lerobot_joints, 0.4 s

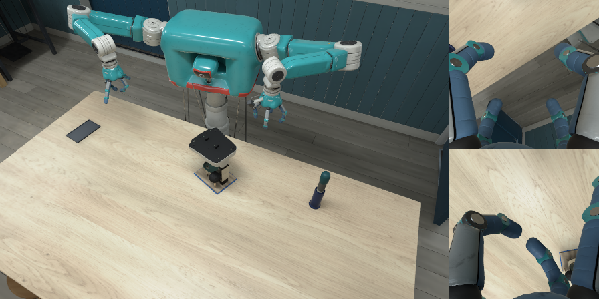R joints 80 92 -65 132 -74 88 148, 329 -331 299, 0 0 -100, 0 100 0, 12, tips 0 -13 111, 90 0 114, 0 13 111, -96 0 108. L joints 77 92 -61 132 -74 89 -31, 327 330 301, 0 0 -100, 0 -100 0, 84, tips 0 49 123, 49 0 123, 0 -48 123, -48 0 123. Torso joints 465. Base. Camera 1212 430 1079, -64 -21 -74, -29 96 -1
{"right_j1.pos": 79.9, "right_j2.pos": 91.9, "right_j3.pos": -65.4, "right_j4.pos": 131.7, "right_j5.pos": -73.7, "right_j6.pos": 87.9, "right_j7.pos": 148.4, "right_grip.pos": 9, "right_thumb_x.pos": 0.0, "right_thumb_y.pos": -12.6, "right_thumb_z.pos": 111.3, "right_index_x.pos": 90.1, "right_index_y.pos": 0.0, "right_index_z.pos": 113.7, "right_middle_x.pos": 0.0, "right_middle_y.pos": 12.7, "right_middle_z.pos": 111.5, "right_ring_x.pos": -96.0, "right_ring_y.pos": 0.0, "right_ring_z.pos": 108.4, "left_j1.pos": 76.6, "left_j2.pos": 91.7, "left_j3.pos": -60.8, "left_j4.pos": 132.2, "left_j5.pos": -73.8, "left_j6.pos": 89.1, "left_j7.pos": -31.1, "left_grip.pos": 66, "left_thumb_x.pos": 0.0, "left_thumb_y.pos": 48.7, "left_thumb_z.pos": 123.0, "left_index_x.pos": 48.5, "left_index_y.pos": 0.0, "left_index_z.pos": 123.0, "left_middle_x.pos": 0.0, "left_middle_y.pos": -48.4, "left_middle_z.pos": 123.1, "left_ring_x.pos": -48.5, "left_ring_y.pos": 0.0, "left_ring_z.pos": 123.2, "t1.pos": 464.7, "forward.pos": 0.0, "left.pos": 0.0, "turn_left.pos": 0.0}

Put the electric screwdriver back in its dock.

{"done": true}
